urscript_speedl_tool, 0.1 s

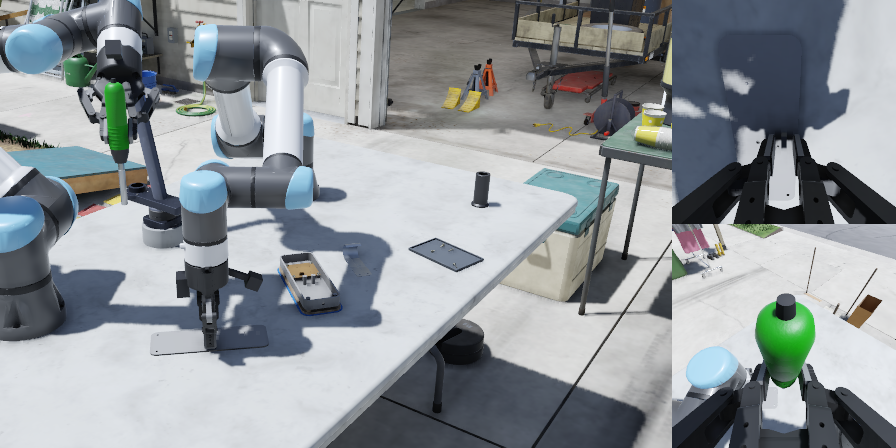R -346 356 1196, 14 60 -79, -98 -1 -18, 31. L -211 727 1177, 0 100 1, 18 1 -98, 20. Camera 758, 1 40 92, 100 -2 0

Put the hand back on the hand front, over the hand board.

speedl(in_tool([0.000, 0.000, 0.000, 0.00, 0.00, 0.00]), a=5) # right
rq_move(190) # right
speedl(in_tool([0.000, -0.001, 0.000, -0.04, -0.01, 0.00]), a=5) # left
rq_move(195) # left
